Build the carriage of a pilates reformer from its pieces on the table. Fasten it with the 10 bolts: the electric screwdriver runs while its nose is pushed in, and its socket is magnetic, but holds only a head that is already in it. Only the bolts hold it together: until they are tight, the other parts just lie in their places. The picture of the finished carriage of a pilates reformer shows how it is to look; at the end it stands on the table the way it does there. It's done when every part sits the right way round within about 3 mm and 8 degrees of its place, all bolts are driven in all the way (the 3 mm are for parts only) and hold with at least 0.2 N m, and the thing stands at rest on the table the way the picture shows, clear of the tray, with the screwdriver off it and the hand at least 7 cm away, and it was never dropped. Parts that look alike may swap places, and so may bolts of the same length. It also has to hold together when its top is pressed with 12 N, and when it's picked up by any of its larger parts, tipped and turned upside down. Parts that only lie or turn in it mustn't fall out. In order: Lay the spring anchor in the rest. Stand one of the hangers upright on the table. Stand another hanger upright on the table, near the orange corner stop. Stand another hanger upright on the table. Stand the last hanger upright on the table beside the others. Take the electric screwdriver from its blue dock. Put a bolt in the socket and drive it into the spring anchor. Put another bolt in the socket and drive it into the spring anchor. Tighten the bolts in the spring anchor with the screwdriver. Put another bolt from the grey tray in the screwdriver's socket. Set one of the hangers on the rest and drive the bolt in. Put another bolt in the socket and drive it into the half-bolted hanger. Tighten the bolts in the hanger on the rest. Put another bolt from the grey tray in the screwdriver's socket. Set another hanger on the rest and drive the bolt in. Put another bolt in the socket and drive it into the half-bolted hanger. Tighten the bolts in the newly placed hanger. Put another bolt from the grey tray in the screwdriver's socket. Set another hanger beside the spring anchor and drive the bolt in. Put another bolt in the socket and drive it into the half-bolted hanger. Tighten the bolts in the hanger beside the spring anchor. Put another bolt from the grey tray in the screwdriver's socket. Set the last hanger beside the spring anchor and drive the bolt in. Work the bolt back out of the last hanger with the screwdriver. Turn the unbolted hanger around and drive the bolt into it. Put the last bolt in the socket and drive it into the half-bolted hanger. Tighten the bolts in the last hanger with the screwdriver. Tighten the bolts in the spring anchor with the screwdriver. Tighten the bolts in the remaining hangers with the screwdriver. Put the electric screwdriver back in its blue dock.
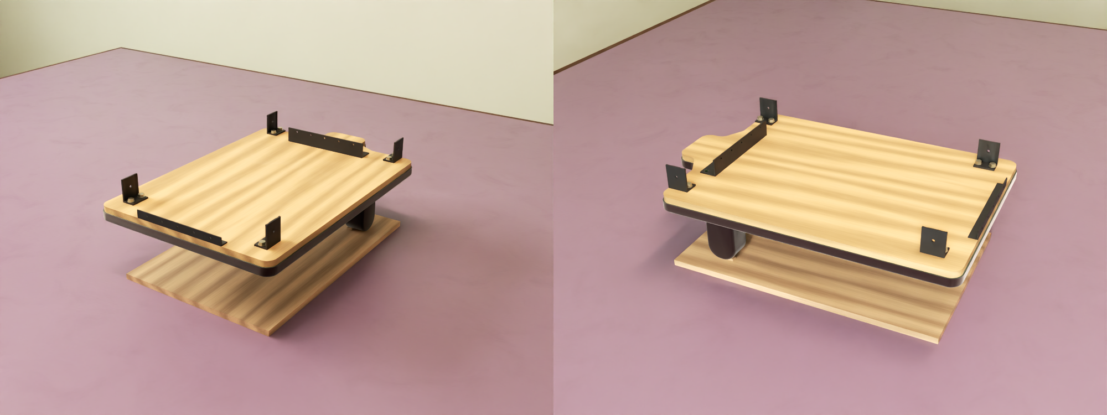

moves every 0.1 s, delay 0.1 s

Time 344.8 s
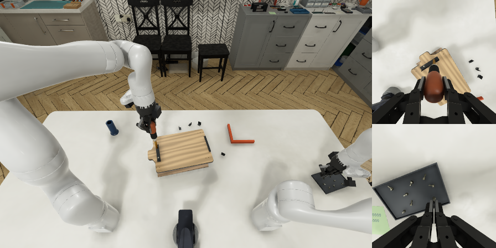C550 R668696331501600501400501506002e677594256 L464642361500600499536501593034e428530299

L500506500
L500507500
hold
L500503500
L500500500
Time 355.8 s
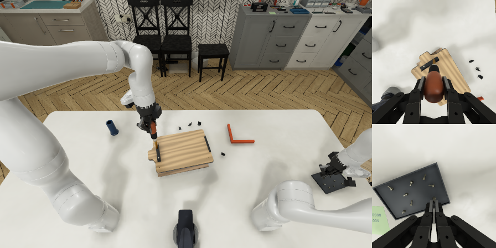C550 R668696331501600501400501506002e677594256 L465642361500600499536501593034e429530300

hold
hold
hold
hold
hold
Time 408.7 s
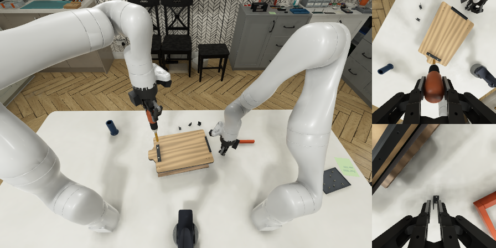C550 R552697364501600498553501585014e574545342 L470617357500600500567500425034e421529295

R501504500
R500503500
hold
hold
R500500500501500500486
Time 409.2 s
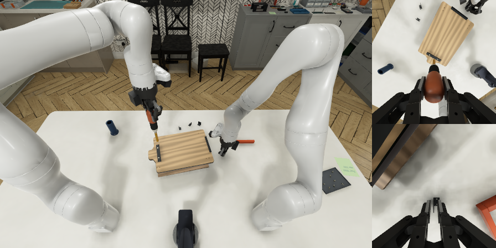C550 R552698363501600498553501585014e573546344 L470617357500600500567500425034e421529295

hold
R500499500500500500500
hold
hold
hold
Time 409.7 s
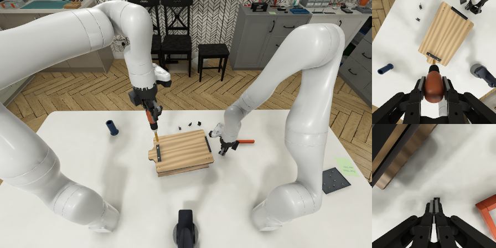C550 R552698363501600499553501585001e573546343 L470617357500600500567500425034e421529295

hold
hold
hold
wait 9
R500492500
R500483499
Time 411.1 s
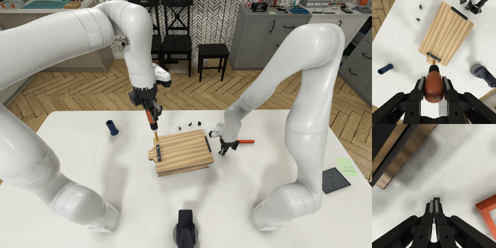C550 R552698363501600499553501585001e573546343 L470617357500600500567500425034e421529295

R499474499500499500500
R497470498499497500500
R491463494500491500500
R483458487500485500500
R476457482500479500500
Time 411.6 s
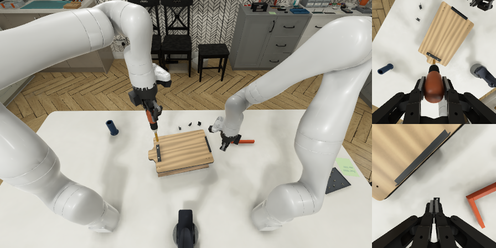C550 R549682361501600500545500589001e579538331 L470617357500600500567500425034e421529295

R474460479499476500500
R471470477499473500500
R468481477499470499500
R468499477499470499500
R471513479499474500500
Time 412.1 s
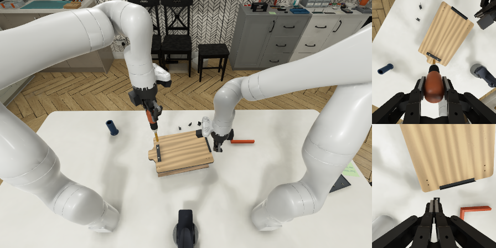C550 R534666350501600501499499600001e581533316 L470617357500600500567500425034e421529295

R482521486499484500500
R493520495
R500513499
R501505500500500501500
hold
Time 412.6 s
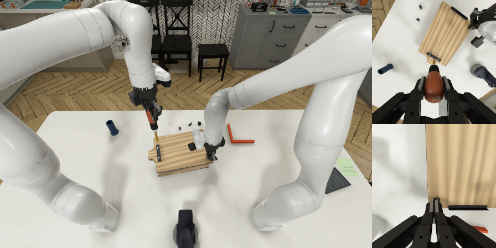C550 R528674345501600500479501598001e575536324 L470617357500600500567500425034e421529295

hold
hold
hold
hold
hold
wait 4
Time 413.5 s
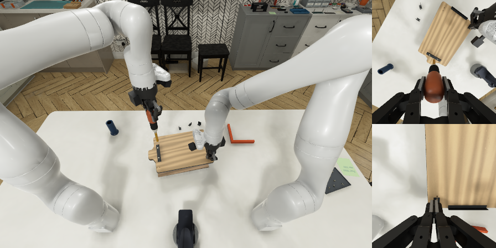C550 R528674346501600500479500598001e575536324 L470617357500600500567500425034e421529295

hold
hold
hold
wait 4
R500504500500500498500
R500507501
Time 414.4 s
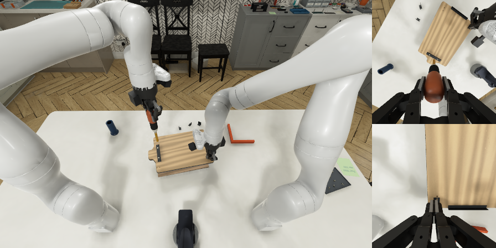C550 R528674346501600500479500598001e575536324 L470617357500600500567500425034e421529295

R499507500500500498500
R499504500501500499500
R499503500
R500503500
hold
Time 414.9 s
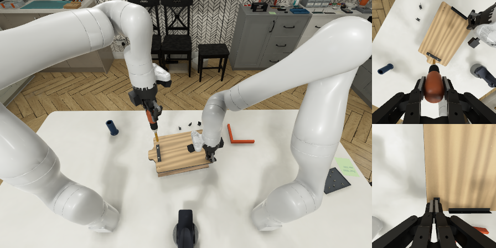C550 R528677346504600500479500598001e572537326 L470617357500600500567500425034e421529295

hold
hold
hold
hold
hold
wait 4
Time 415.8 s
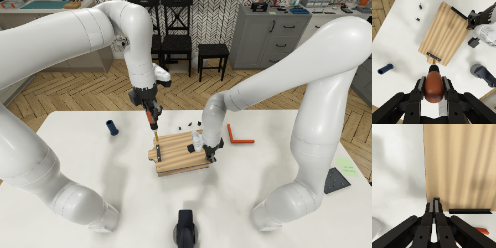C550 R528677346504600500479500598001e572537327 L470617357500600500567500425034e421529295

hold
hold
hold
hold
hold
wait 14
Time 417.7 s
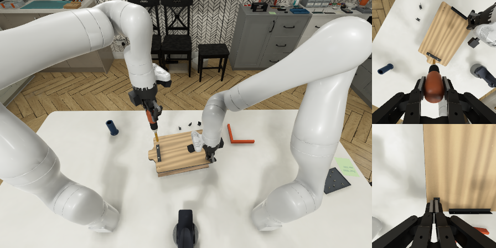C550 R528677346504600500479500598001e572537327 L470617357500600500567500425034e421529295

hold
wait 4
R500500500500500500514
R500500500500500500507
hold
hold
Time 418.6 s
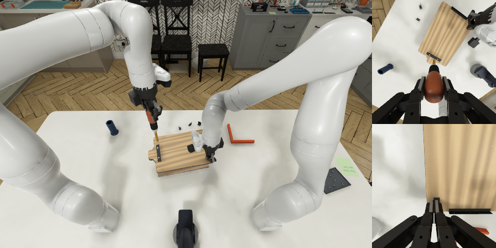C550 R528677346504600500479500598013e572537327 L470617357500600500567500425034e421529295

R500499500 L501500500
R500492500 L508501499
R500484500 L519503497
R508478501 L534505496
R518478502 L545507495
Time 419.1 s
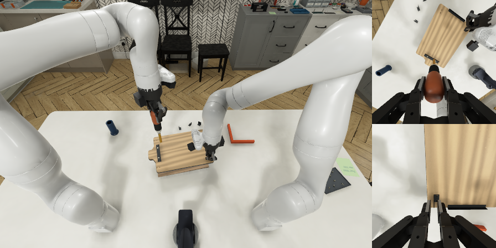C550 R528674346504600501480500598013e574536324 L473618356500600500567500425034e422529297

R534485503499498500500 L550508494
R546495503499497500500 L550509493
R551500504499498500500 L551509493
R548499505500498500500 L553509492
R545498504500498500500 L554508493
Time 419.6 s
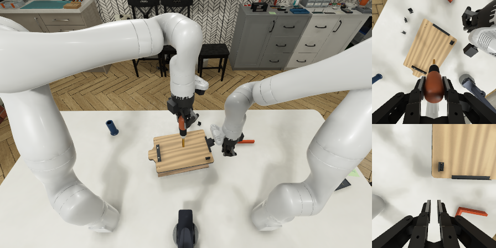C550 R549668348503600500476501597013e585531311 L502623353500600500567500426034e434532310

R543499504500498500500 L554508493
R543499503500498499500 L551510495
R542499502500498499496 L546514495
R542499503500498500500 L529517497
R542499504500498500500 L512518499
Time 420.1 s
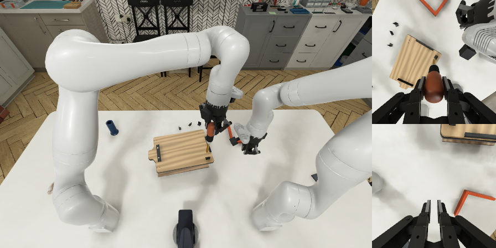C550 R571667349503600500472500596013e590529300 L528630349500600500567500425034e454541320

R544500504499498500500 L502512501
R545500503499498499500
R547501501500497499500
R549502499500497500500
R551504497500498500500
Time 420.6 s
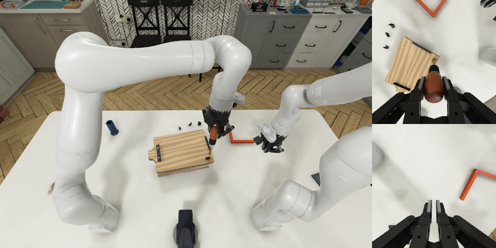C550 R596667350502600500467501595008e593529297 L530634349500600500567500425034e457542322

R552505496500498499500
R552507495500497499500
R552508495500497500500
R552510492500497500500
R552511490500497499500
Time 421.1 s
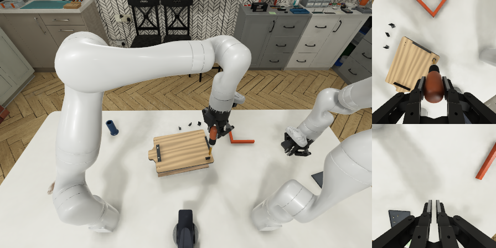C550 R620670348501600500463500593008e603531300 L529634349500600500567500425034e456542322

R550513487499497499500
R549513485499497499500e533510500
R548514484500497500500
R549514485500497500500
R550515484500498500500
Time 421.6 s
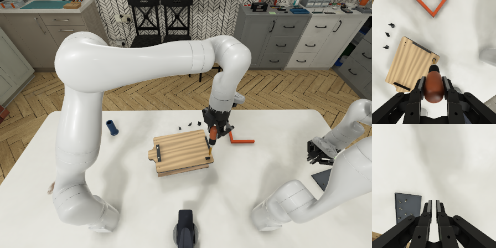C550 R650678340501600500457500590008e620536301 L529634349500600500567500425034e456542322

R549515484500498499500
R548515484500497499500e537518489
R548515485500497500500e541522480
R545517485500497500500e543525475
R541519485
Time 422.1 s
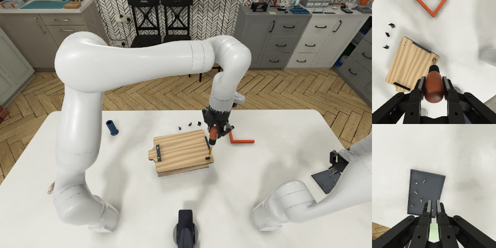C550 R676686332500600500453500588008e640545295 L529634349500600500567500425034e456542322

R527520490500499499500
R512519496
R502513500
R500505500
hold
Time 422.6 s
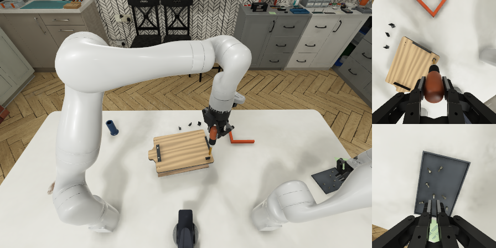C550 R685695328501600500451500587008e653554291 L529634349500600500567500425034e456542322

hold
hold
hold
hold
hold
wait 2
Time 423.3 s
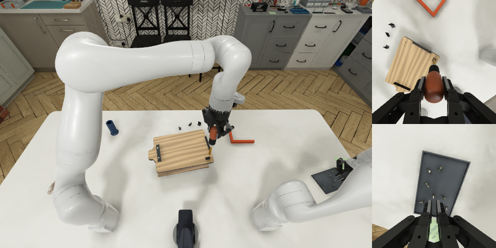C550 R685694328501600500451501587008e653554291 L529634349500600500567500425034e457542322

hold
hold
hold
hold
hold
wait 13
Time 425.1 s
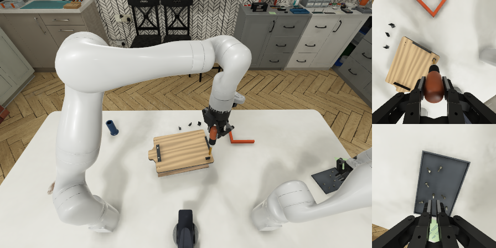C550 R685695328501600500451501587008e653554291 L529634349500600500567500425034e457542322

hold
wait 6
R501505500 L500503500
R502511500 L499508500
R501512500 L499510499
R501507500 L500508499
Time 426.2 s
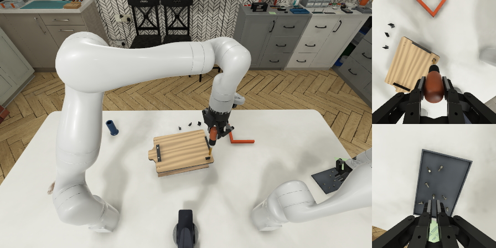C550 R686697328501600500451501587008e654555292 L529636349500600500567500425034e457542322

R501504500 L501505499
R500504500 L500505499
R500504500 L500504500
R499503500 L500502500
R500502499
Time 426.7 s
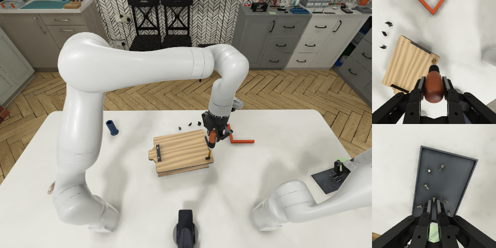C550 R686700328501600500451501587008e656557293 L529639349500600500567500425034e457543322

R500501500 L500500499
hold
L501501499
hold
L502500500
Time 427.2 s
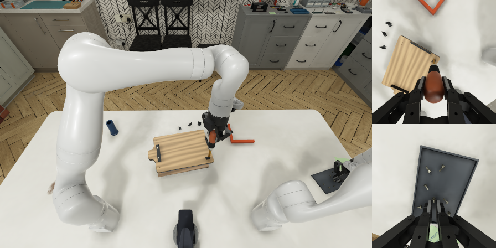C550 R686700328501600500451501587008e656557293 L530640349500600500567500425034e457543322

L501498500
hold
L498499500
hold
hold
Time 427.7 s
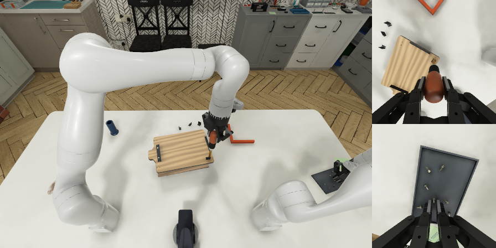C550 R686700328501600500451501587008e656557293 L530640348500600500567500425034e457543322

L500500500
hold
hold
hold
hold
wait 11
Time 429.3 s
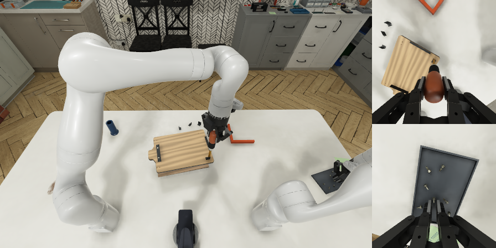C550 R686700328501600500451501587008e656557293 L529640349500600500567500425034e457543322

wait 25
R500501500500500500495
L501500500
L502500501
R500500500500500500494 L501501501
hold
L499500499
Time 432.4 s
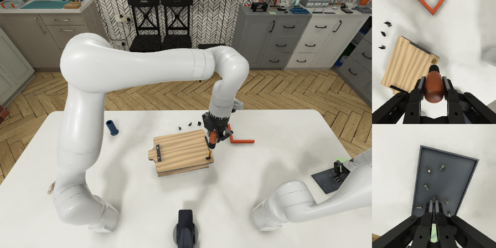C550 R686700328501600500451501587002e656557293 L530641349500600500567500425034e458543322

R500498500
R500493500 L501500499
R500489500
R501489500 L502500501
R501492500 L500500502
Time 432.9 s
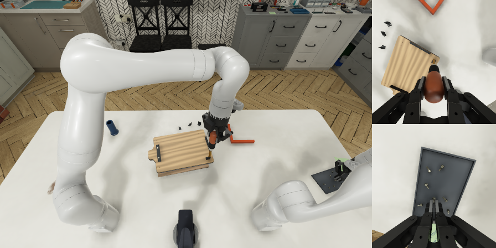C550 R686698328501600500451501587002e655556292 L530641349500600501567501425034e458543322

L499500502
L499500500
L500500498
hold
L501500499
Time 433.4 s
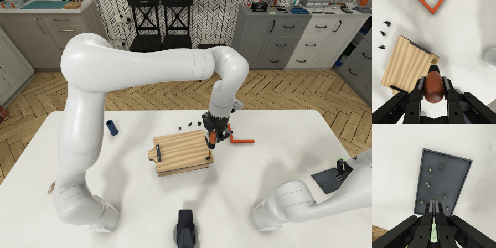C550 R686696328501600500451501587002e654555291 L530641349500600500567500425034e458543322

L501500501
L501500502
L500500501
L499500500
hold
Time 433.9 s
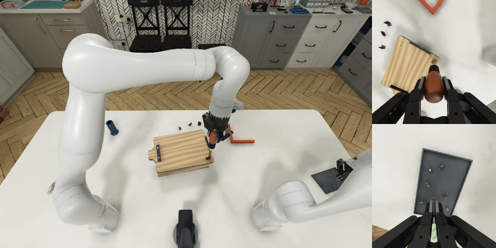C550 R686696328501600500451501587002e654555291 L530641349500600500567500425034e458544323

L500501499
hold
hold
hold
hold
hold
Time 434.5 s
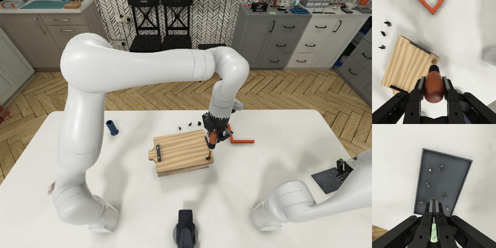C550 R686696328501600500451501587002e654555291 L530641349500600500567500425034e458543322

hold
hold
hold
hold
hold
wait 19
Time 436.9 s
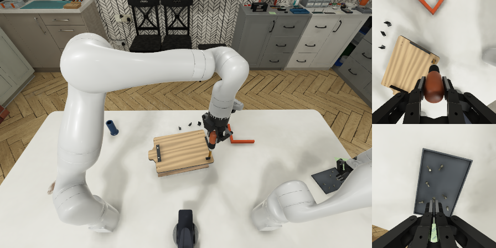C550 R686696328501600500451501587002e654555291 L530641349500600500567500425034e458543322

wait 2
L501502500
L501503500
L501504500
L500505499
L500505500
L500505500
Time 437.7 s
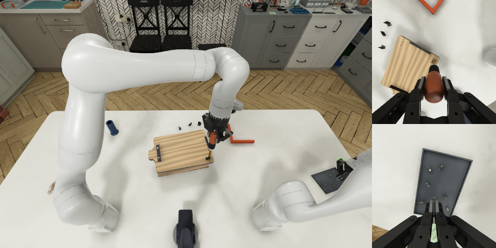C550 R686696328501600500451501587002e654555291 L530641349500600500567501425034e458543323

L500505500
L500506500
L500506499
hold
L501506500
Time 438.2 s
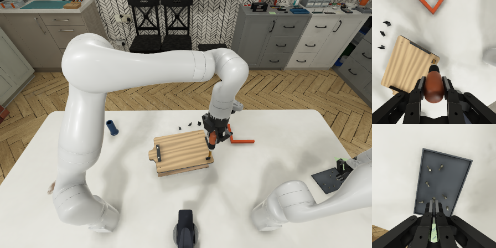C550 R686696328501600500451501587002e654555291 L530642349500600500567500425034e458543323

hold
hold
L500505499
hold
L500503499
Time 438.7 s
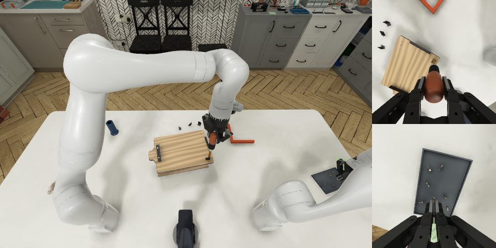C550 R686696328501600500451501587002e654555291 L530643349499600500567501425034e459544323

L501499499
L501496500
L501496500
hold
hold
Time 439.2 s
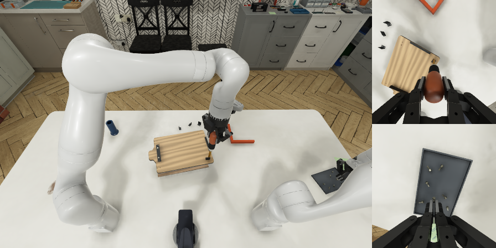C550 R686696328501600500451501587002e654555291 L530642349499600501567501425034e458543322

hold
hold
hold
hold
hold
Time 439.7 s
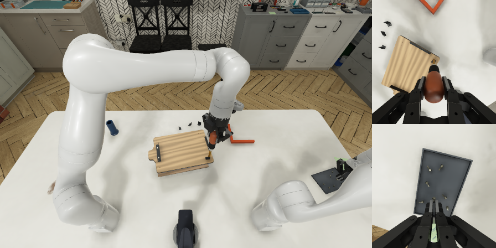C550 R686696328501600500451501587002e654555291 L530641349499600501567501425034e459544322

hold
hold
hold
hold
hold
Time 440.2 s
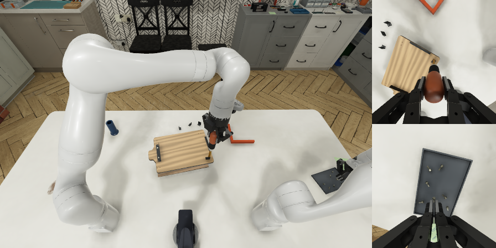C550 R686696328501600500451501587002e654555291 L530641349499600501567501425034e458543322

hold
hold
hold
hold
hold
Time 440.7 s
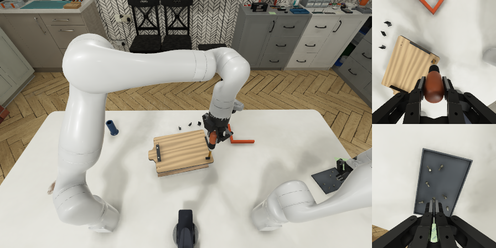C550 R686696328501600500451501587002e654555291 L530641349499600501567501425034e458543322

hold
hold
hold
hold
hold
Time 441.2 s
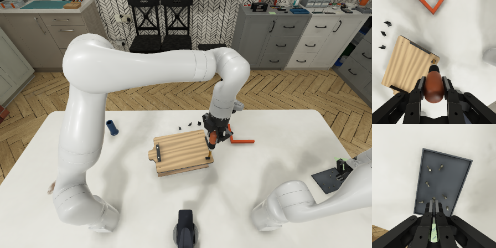C550 R686696328501600500451501587002e654555291 L530641349499600501567501425034e458544322

hold
hold
hold
hold
hold
